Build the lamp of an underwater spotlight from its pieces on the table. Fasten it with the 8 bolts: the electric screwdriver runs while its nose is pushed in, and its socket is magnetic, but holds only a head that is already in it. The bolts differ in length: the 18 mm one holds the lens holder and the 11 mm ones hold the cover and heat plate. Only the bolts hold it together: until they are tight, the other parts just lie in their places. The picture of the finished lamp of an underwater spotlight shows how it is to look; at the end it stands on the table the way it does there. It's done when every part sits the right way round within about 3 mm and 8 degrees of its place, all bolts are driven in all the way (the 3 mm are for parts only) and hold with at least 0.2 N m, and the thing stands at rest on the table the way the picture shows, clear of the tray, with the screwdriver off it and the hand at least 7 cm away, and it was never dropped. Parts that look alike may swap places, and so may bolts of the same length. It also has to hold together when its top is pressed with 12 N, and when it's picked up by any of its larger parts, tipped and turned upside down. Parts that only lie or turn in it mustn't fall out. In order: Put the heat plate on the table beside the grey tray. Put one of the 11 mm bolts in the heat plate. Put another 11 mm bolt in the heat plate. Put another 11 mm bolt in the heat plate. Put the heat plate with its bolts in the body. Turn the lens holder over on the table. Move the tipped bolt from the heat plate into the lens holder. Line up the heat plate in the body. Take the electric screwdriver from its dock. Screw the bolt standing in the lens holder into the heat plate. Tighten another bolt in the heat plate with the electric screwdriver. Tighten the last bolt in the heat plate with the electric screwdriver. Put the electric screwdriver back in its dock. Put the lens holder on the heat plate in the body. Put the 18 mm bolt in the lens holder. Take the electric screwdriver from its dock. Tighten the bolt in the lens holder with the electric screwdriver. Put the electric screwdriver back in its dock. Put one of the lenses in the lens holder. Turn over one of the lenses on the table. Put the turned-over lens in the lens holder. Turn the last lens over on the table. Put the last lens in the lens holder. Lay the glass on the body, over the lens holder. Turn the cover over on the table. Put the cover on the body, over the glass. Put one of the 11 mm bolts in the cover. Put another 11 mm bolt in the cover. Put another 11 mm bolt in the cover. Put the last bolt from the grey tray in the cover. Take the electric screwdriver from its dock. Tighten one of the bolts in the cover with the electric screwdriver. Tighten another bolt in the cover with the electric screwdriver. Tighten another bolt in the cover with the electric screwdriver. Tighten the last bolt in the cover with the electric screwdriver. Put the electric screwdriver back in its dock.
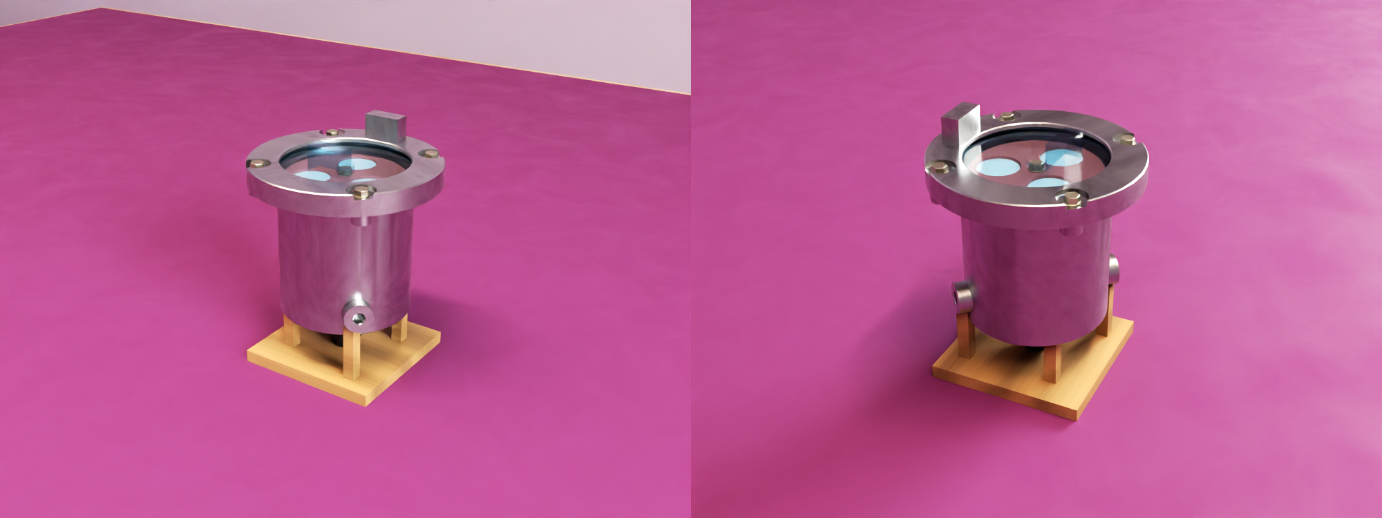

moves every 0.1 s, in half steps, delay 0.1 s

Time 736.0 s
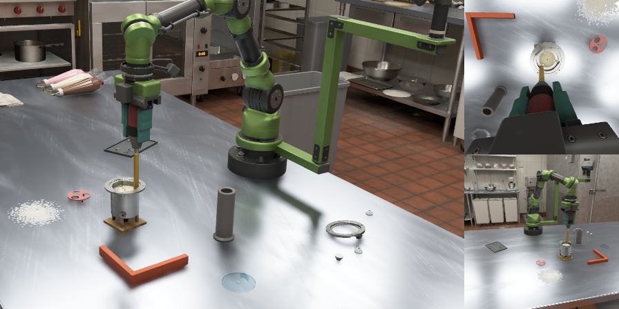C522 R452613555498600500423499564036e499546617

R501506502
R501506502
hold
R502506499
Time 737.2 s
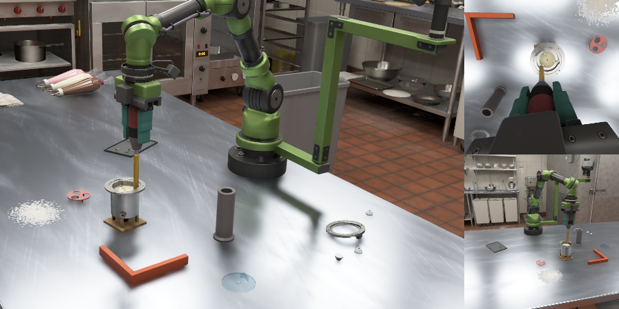C522 R452614555498600500423498564036e499546616

hold
R501502502
hold
R499502503
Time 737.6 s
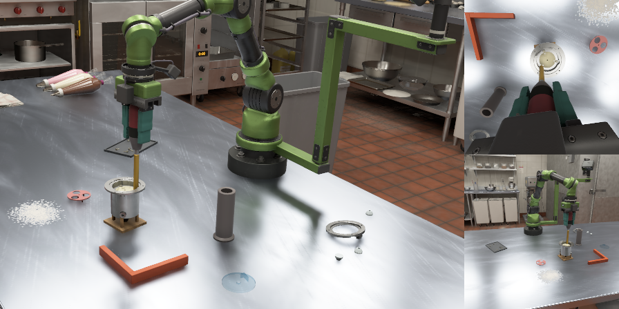C522 R452614555498600500423499564036e499545617

R498502501
R496502498
R498502497
R501502497
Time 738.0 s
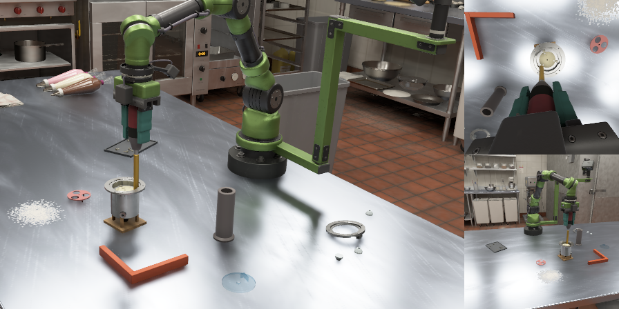C522 R452614555499600500423499564036e499546616

hold
R503502498
hold
hold
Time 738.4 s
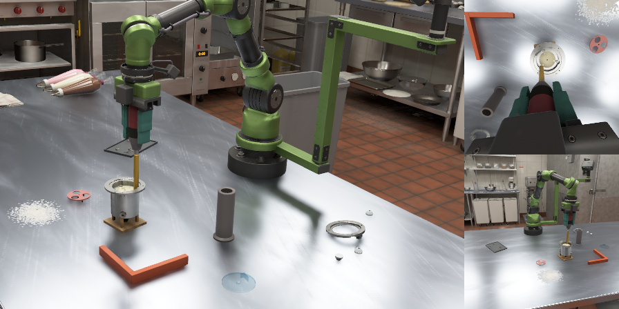C522 R452614555498600500423498564036e499546616

R502502499
R502506499
hold
R502506499
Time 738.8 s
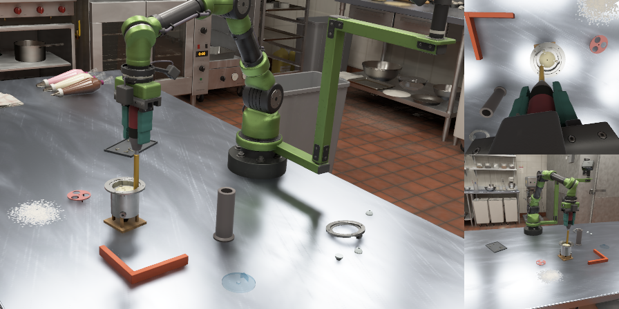C522 R452614555498600500423498564036e499546616

hold
hold
hold
hold
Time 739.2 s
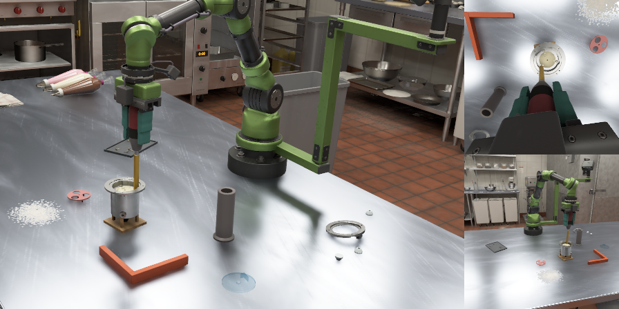C522 R452614555498600500423499564036e499546616

R502514499
R502528499
R502530499
hold
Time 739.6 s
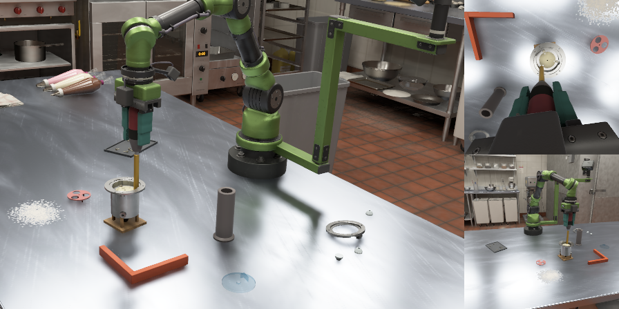C522 R452615555499600500423499564036e499546616

R503528501
hold
hold
hold
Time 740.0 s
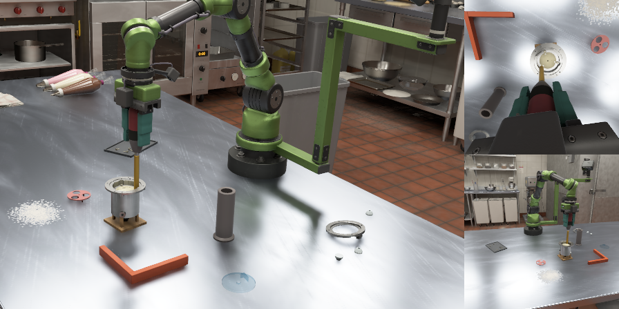C522 R452616555499600500423499564036e499546616

hold
hold
hold
hold
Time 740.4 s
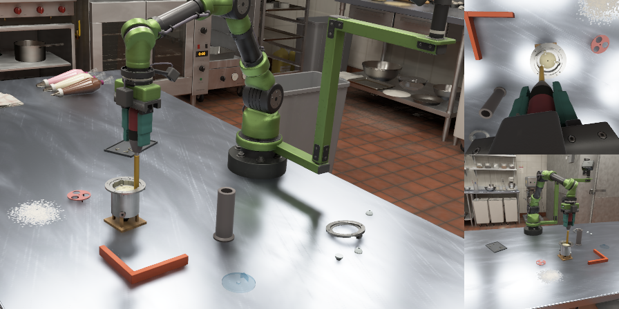C522 R452616555499600500423499564036e499546616

hold
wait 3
R502526499
R499522498501500497500
R496518498498500494500
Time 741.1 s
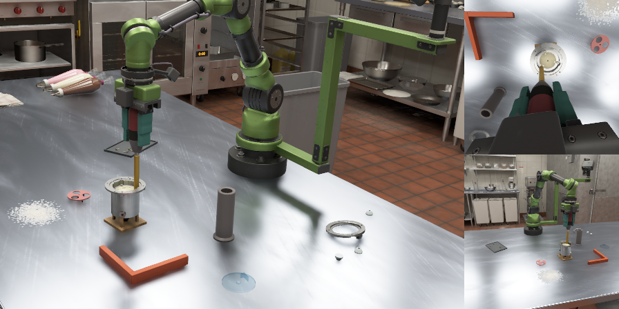C522 R452616555499600500423499564036e499546616

R493514500499500491500
R490508499498500489500
R490500499498500489500
R491492501499500491500
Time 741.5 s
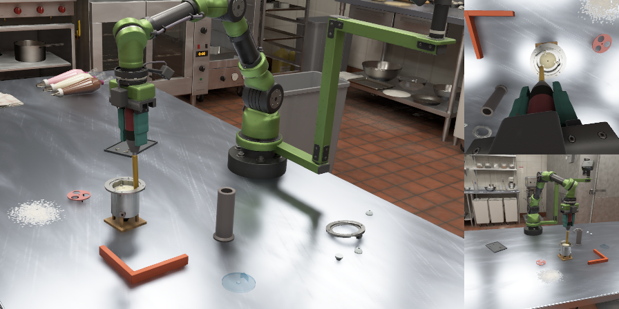C522 R451616555505600500423504564036e496548615

R493484500
R494476499501500497500
R496464498
R497470499
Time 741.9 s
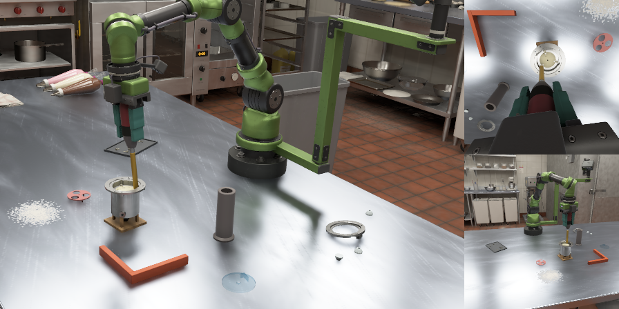C522 R449612555509600500423507564036e494549614

R500482500
R500494500
hold
hold
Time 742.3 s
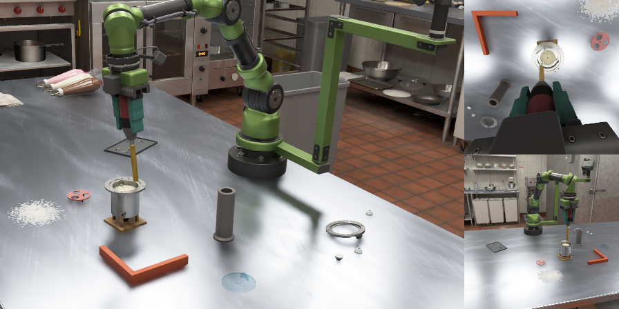C522 R449609555509600500423507564036e494549614

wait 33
R509494499500498500500
R519488497501496502500
R542480492499492503500
R565476489499488503500
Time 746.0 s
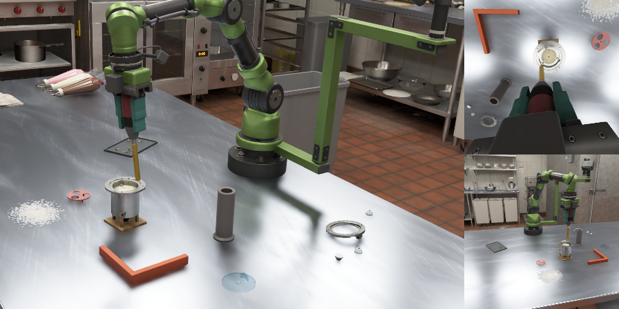C522 R451607555509600501422506563036e495549615

R578472488500486504500
R588472489500484504500
R593476485499482506500
R594482480499482506500
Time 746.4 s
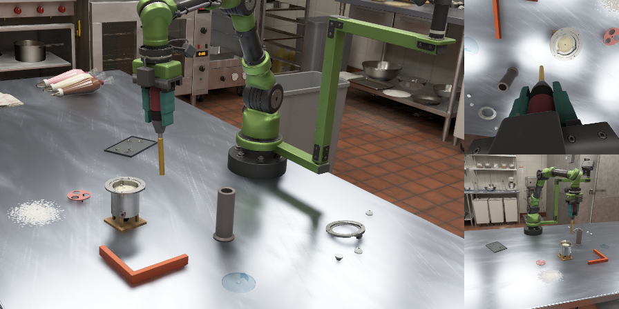C522 R470601552505600501415503553036e507542620

R595488477499482503500
R595494477499482503500
R590502480498484504500
R580512484498486504500
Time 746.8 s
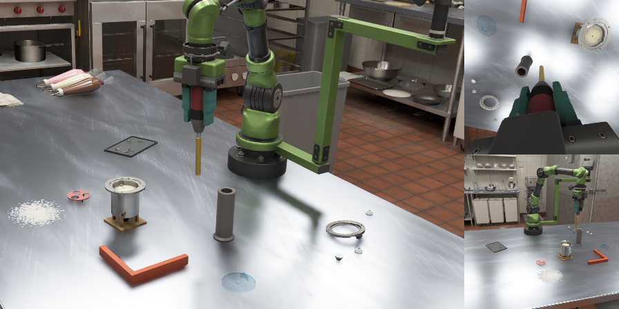C522 R491600547501600500409501540036e513540622

R557522489499490503500
R536532493498494501500
R517542496
R506550498
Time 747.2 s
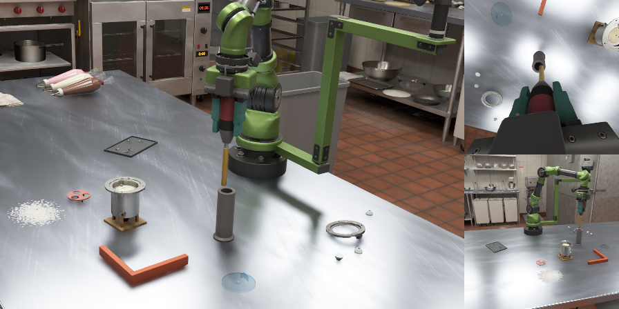C522 R502606545499600499406499534036e516539622

R502556499
R500558500
R500560500
R500562500
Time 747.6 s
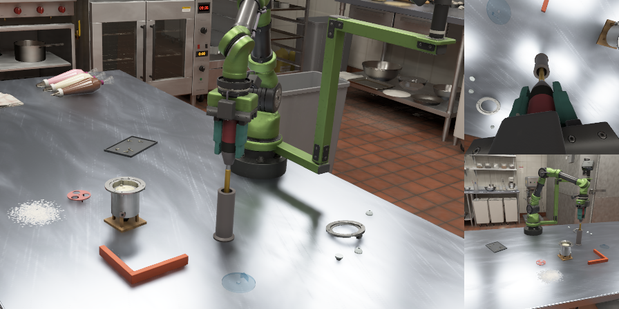C522 R503617545499600499406500534036e515540620

R500554500
R501544502
R500532500
R500522500
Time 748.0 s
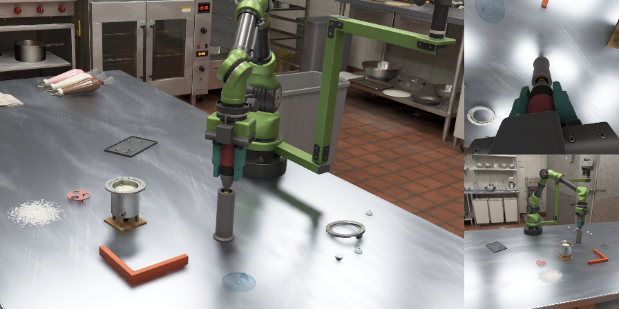C522 R503631545499600499406500534036e513542616

R500512500
R500506500
hold
hold
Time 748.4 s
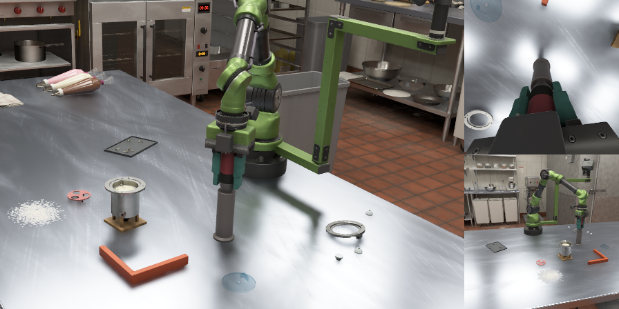C522 R503633545499600499406500535036e513543615

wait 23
R500498500500500500526
R500500500
hold
hold
hold
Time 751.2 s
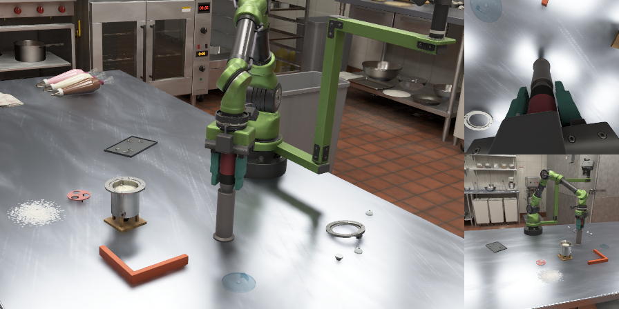C522 R503633545499600499406500534050e513543615

hold
hold
R501496502
R501486502
R500470504
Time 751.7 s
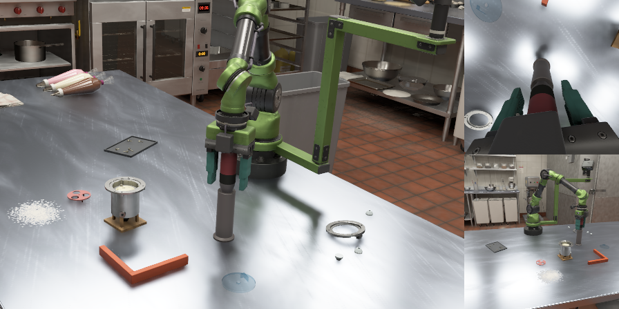C522 R503633545499600499406500535062e513542615

R501454509
R502440511
R502430511
R495430515503504501500
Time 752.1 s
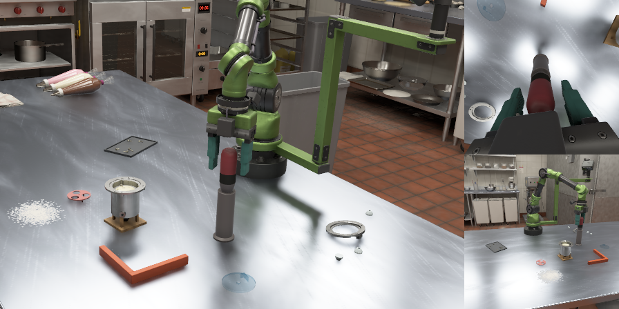C522 R503623546499600499406500534062e515540620

R484436522504512500494
R466448529507524496500
R447460532510534494488
R433474536513544491500
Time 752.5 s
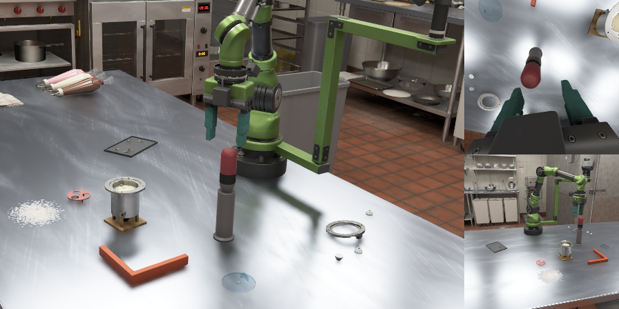C522 R499609551500600501410500543062e516538625

R424484541513550491487
R420494542512552490500
R419502540511552488495
R423510540510550486500
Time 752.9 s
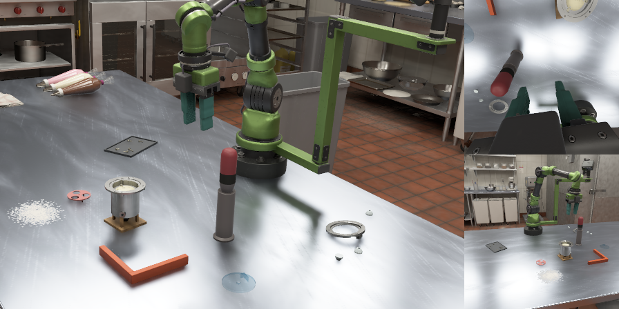C522 R483605560509599509431500573043e511539624

R425516539509550487494
R427524538506548487500
R427530535506548487495
R428532532505548485500
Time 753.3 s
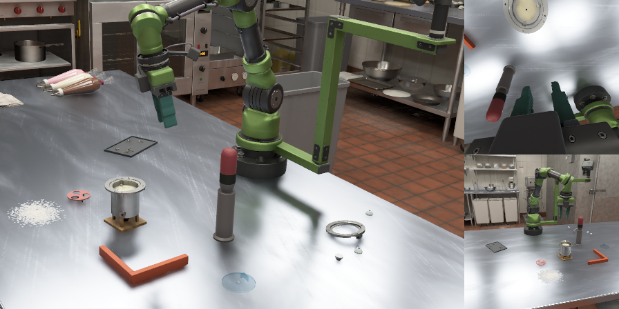C522 R466608568524597509464500593032e503542622

R428534529503548486493e454526484
R427536530500548486500
R426536529500546486500
R426540529499546487500
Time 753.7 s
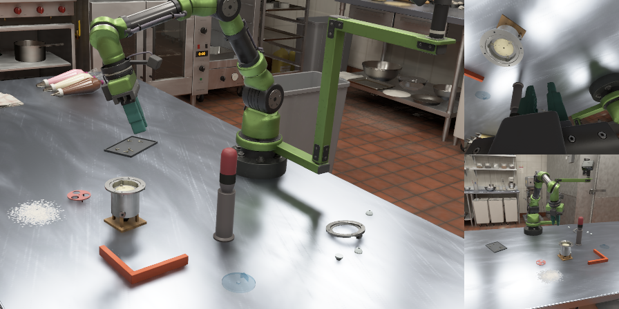C522 R450616575537593500501500600020e492548619

R429544527497546488500
R432550527495544489500
R435556525495542489500
R439562523495540489500
